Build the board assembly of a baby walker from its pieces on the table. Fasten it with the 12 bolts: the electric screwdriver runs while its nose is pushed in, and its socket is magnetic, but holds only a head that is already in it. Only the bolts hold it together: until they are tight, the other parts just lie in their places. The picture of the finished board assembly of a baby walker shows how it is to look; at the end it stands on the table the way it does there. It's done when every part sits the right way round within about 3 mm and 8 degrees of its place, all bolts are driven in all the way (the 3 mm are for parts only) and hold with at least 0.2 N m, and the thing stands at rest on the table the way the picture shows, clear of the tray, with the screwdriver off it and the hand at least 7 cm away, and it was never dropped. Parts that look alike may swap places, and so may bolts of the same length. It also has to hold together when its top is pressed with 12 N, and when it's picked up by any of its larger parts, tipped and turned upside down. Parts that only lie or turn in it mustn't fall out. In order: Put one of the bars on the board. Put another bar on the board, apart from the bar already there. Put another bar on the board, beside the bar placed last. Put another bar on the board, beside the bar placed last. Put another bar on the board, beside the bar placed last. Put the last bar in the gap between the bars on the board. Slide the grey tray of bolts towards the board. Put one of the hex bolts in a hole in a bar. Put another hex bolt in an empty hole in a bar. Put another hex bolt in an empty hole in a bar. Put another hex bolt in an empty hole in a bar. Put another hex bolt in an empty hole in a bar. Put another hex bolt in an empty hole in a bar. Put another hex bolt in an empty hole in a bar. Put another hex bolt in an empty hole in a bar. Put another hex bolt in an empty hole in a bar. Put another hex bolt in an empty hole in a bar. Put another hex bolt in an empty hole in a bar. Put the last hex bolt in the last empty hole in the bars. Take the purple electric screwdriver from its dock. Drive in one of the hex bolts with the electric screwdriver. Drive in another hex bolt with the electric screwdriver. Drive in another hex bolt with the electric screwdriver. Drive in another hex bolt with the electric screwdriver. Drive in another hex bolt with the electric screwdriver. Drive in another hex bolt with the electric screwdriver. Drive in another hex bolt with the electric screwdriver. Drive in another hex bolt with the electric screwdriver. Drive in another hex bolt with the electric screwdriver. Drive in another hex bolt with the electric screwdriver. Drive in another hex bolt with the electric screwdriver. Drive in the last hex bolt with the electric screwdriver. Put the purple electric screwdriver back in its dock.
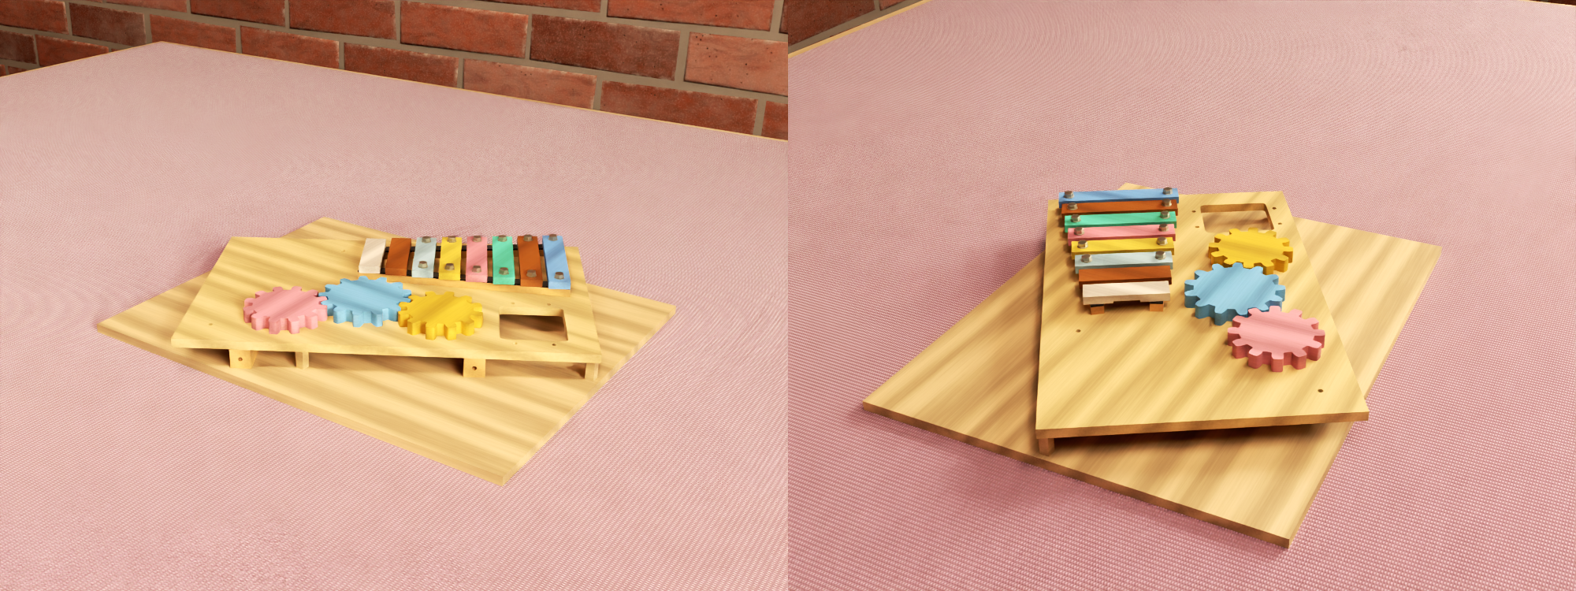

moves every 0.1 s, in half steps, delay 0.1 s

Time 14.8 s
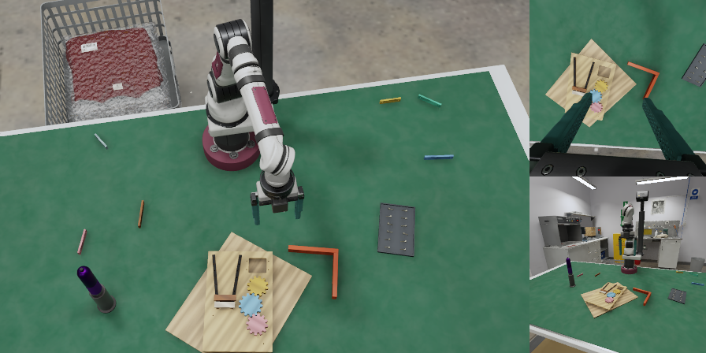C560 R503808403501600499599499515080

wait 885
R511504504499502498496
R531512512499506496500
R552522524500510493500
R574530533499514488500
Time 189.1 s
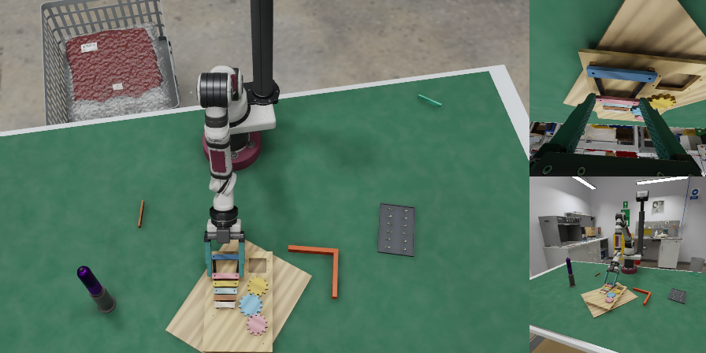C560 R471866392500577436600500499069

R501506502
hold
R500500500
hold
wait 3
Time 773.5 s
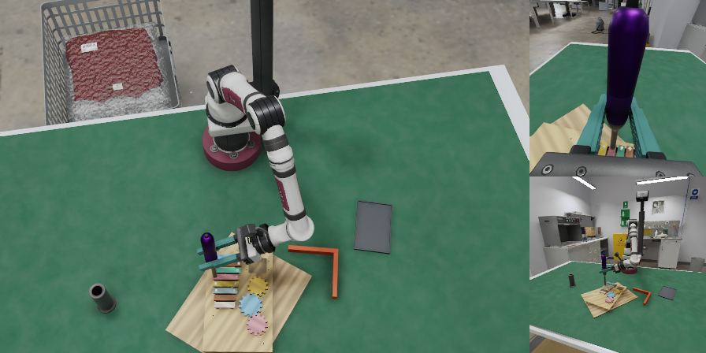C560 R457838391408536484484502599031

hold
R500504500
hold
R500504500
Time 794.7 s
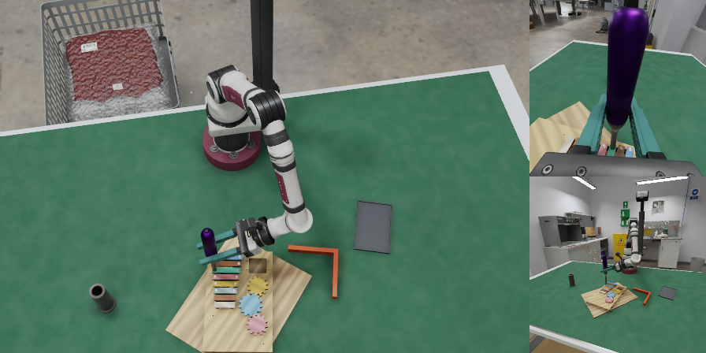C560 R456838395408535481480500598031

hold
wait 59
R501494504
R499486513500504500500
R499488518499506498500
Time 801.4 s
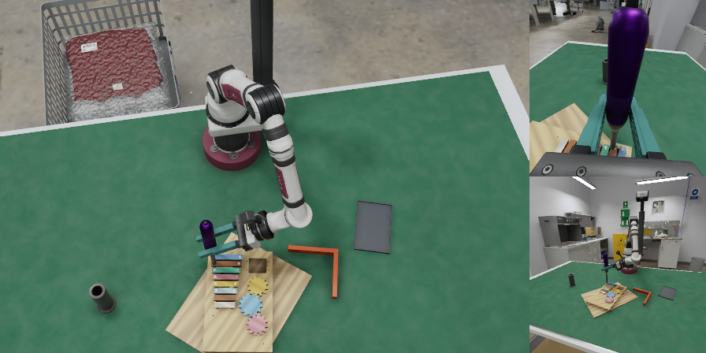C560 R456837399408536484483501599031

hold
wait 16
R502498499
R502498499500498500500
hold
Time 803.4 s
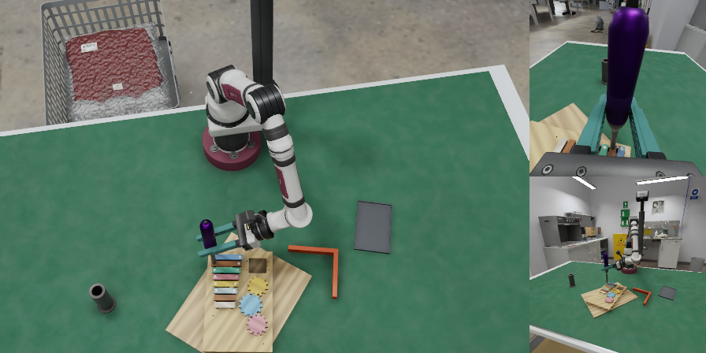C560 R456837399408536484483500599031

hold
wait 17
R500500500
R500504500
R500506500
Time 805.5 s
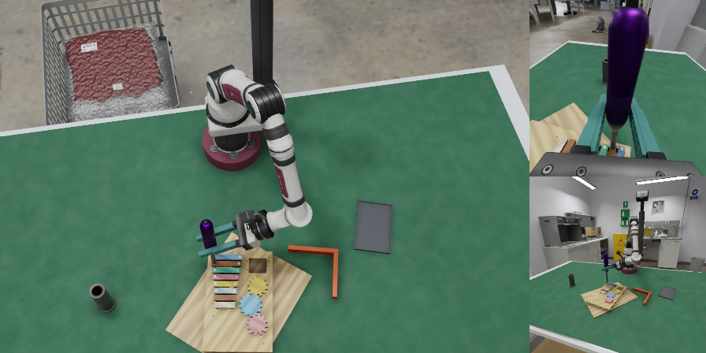C560 R456837399408536484483500598031

R500506500
R500506500
R500506500
R500506500
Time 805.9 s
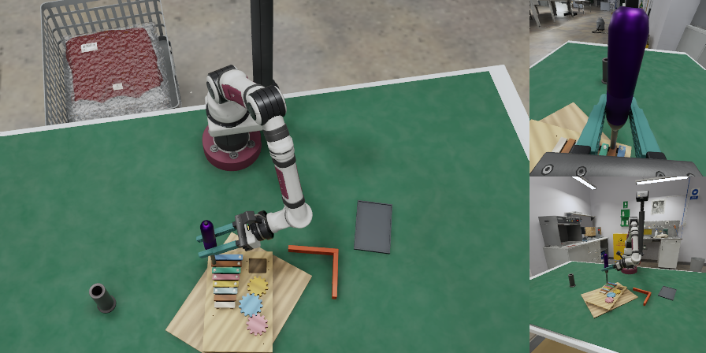C560 R456838399408535484483501598031

hold
R498504501
hold
R500502503
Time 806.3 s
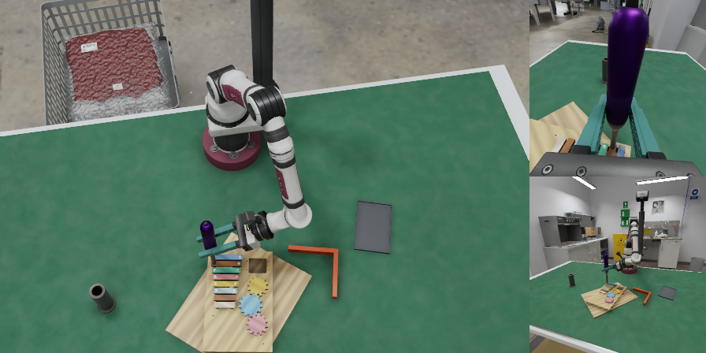C560 R456838400408536484483500598031

R500504503
hold
R500504500
hold
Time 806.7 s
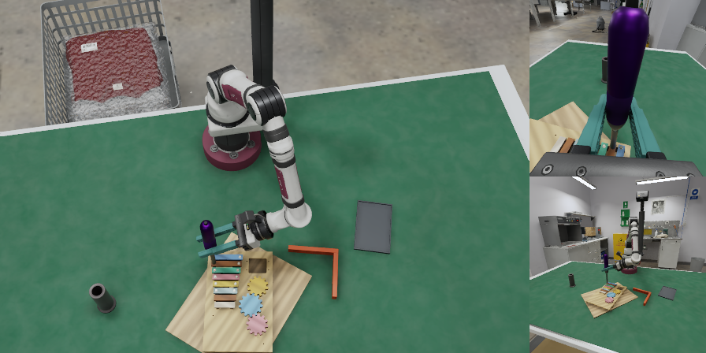C560 R456839400408536484483501598031

hold
hold
hold
R500504500
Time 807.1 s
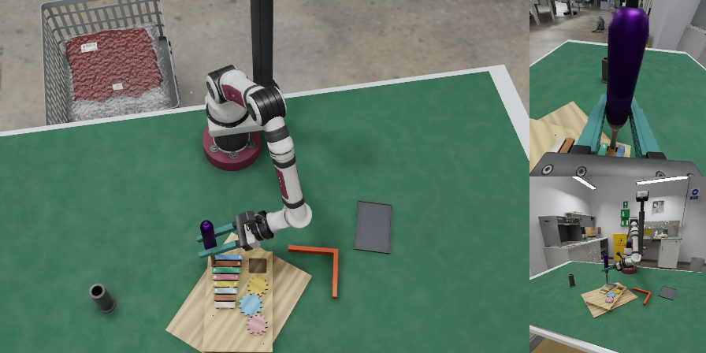C560 R456839400408536484483500598031

hold
hold
hold
R500504500
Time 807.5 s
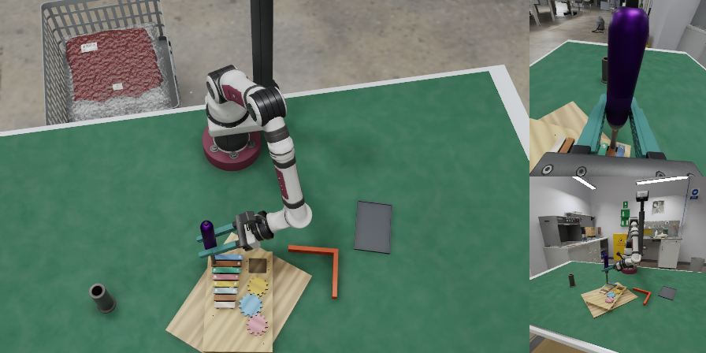C560 R456839400408536484483500598031

hold
hold
R498504501
hold
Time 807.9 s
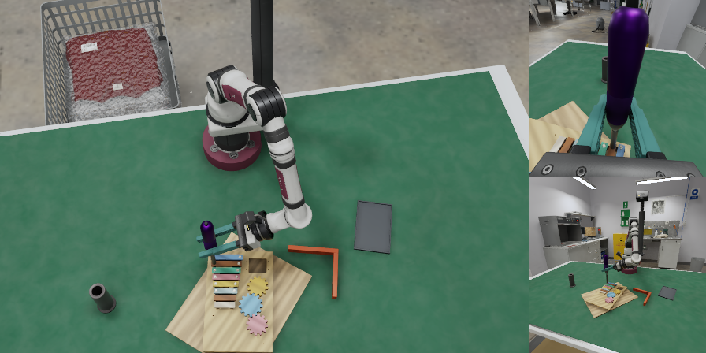C560 R456839400408536484483500598030

hold
R500504500
hold
hold
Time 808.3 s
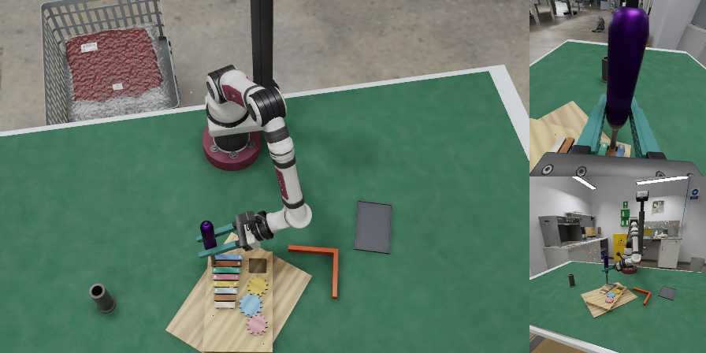C560 R456839400408536484483500598030

hold
hold
R500504500
hold
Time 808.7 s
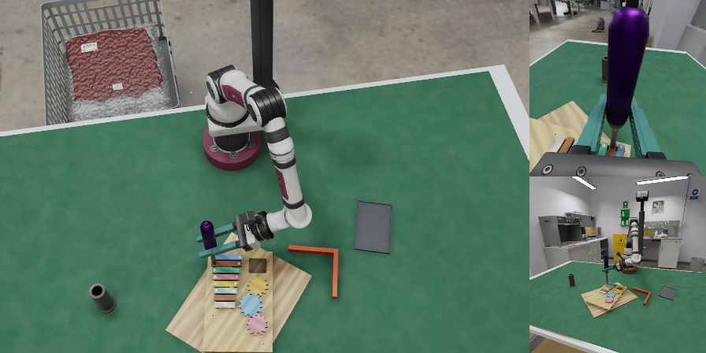C560 R456839400408536484483500598030

hold
R498504501
hold
hold
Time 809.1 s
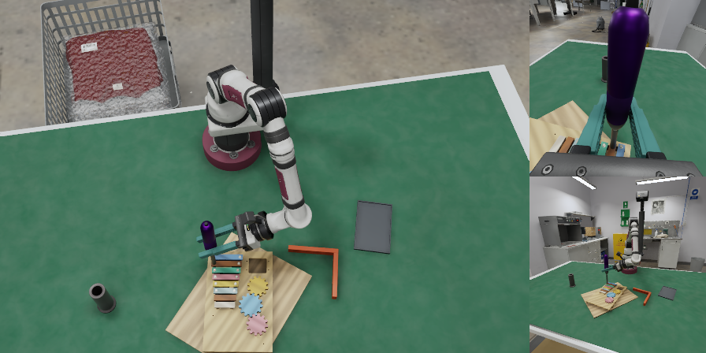C560 R456839400408536484483500598030

R500504500
hold
hold
hold
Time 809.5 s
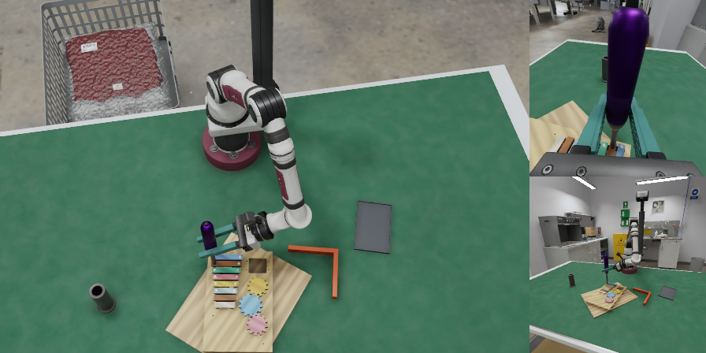C560 R456840400408536484483500598030

hold
R498504501
hold
R500504500
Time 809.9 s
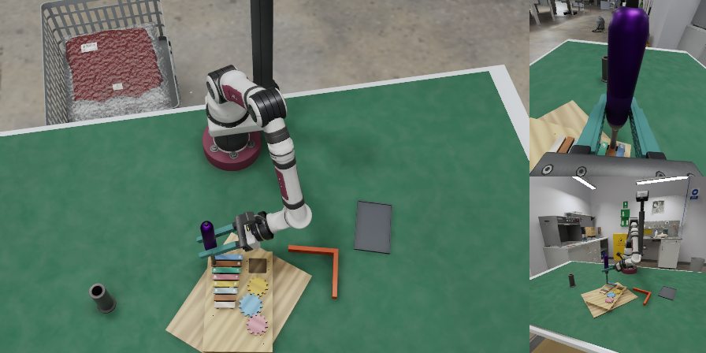C560 R456840400408536484483501598030

hold
R500504500
R498506501
hold
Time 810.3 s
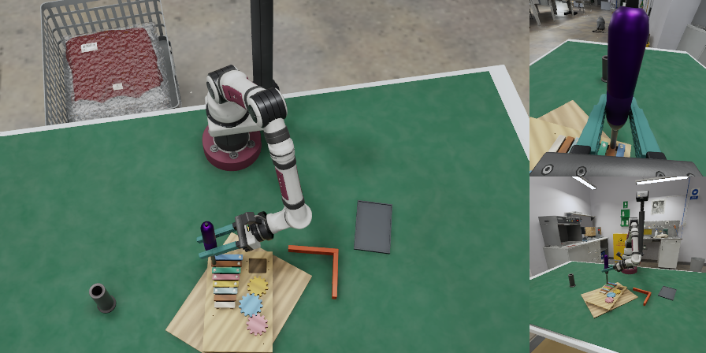C560 R456840400408536484483500598030

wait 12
R500502500500498500500
R500496497500492500500
R500494497500492500500
hold
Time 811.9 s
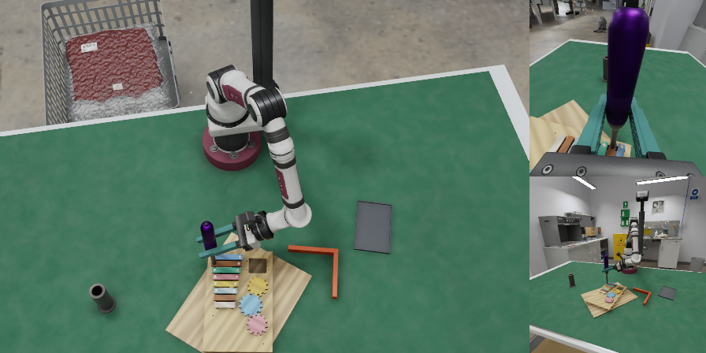C560 R456839400409536481480500598030

R500498500
R500496500
R500492500
R500490500
R500492500
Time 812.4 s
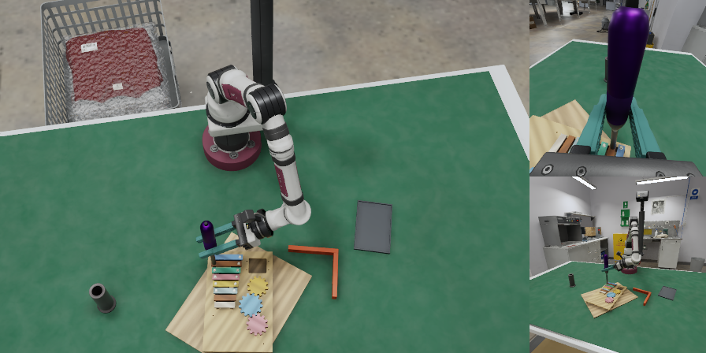C560 R456839399409536480479500598030

hold
hold
R500498500
hold
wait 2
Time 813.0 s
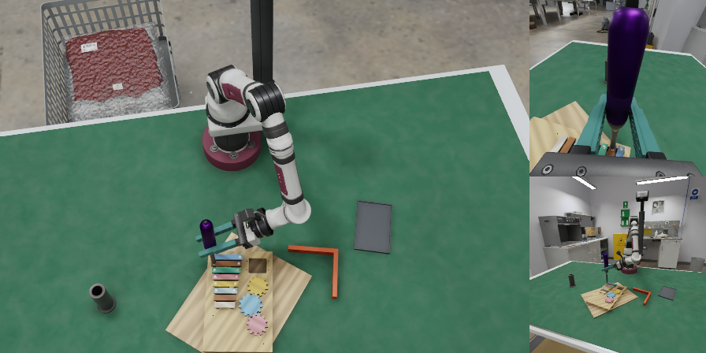C560 R456838399409536480479500598030

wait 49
R501496504
R499488513500504500500
R497490520500508500500
R498498521500508500500
R499504518500506500500
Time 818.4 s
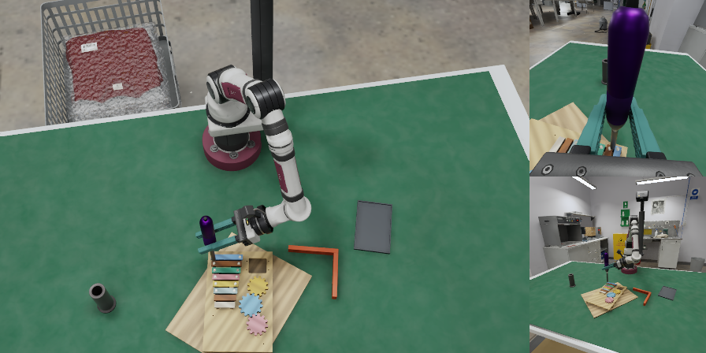C560 R455836402408536482481501598030

R499502508502504499500
hold
hold
hold
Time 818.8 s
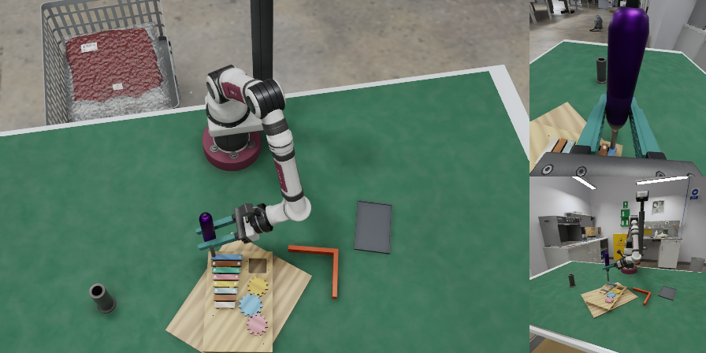C560 R455837404408537485484500599030

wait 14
R500502500
R500506500
R500506500
R500506500
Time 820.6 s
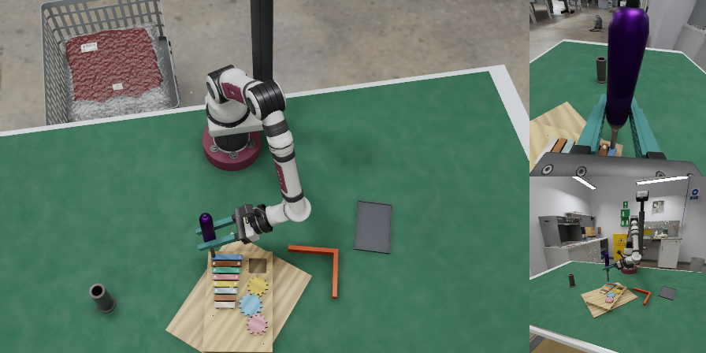C560 R455837404408536485484500599030

R500508500
R500506500
R500504500
R500504500
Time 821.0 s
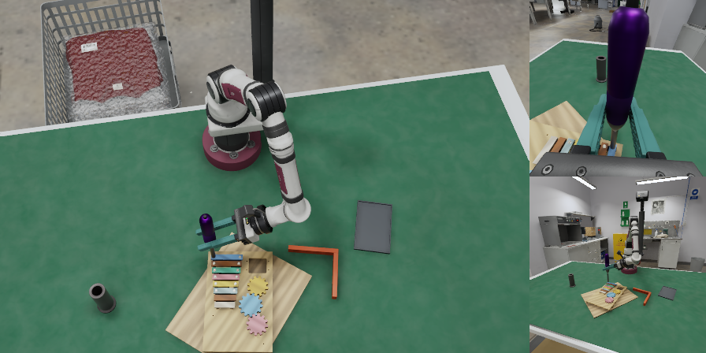C560 R455838404408536485484500599030

hold
hold
R498504501
hold
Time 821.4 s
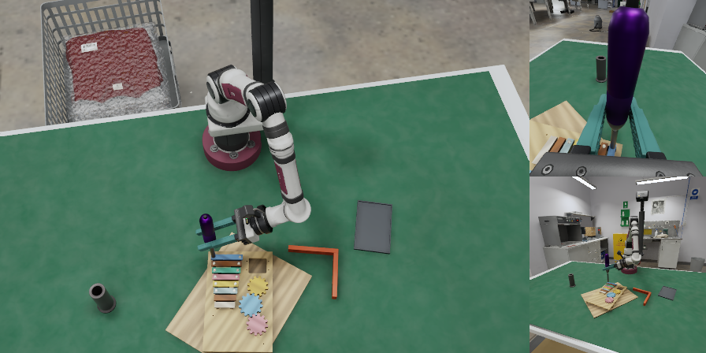C560 R455838404408536485484499599030

R500504500
hold
R500504500
hold
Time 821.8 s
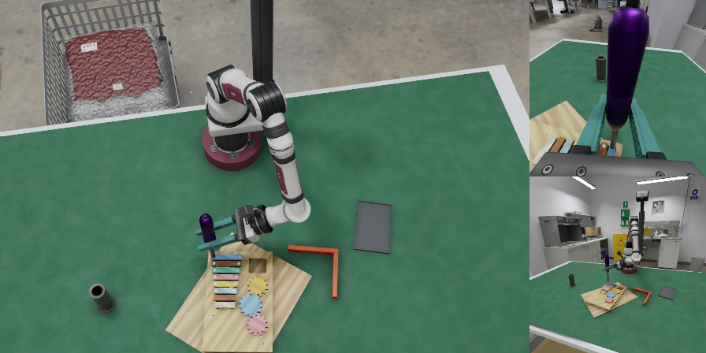C560 R455839404408536485484500599030

R500504500
hold
hold
hold
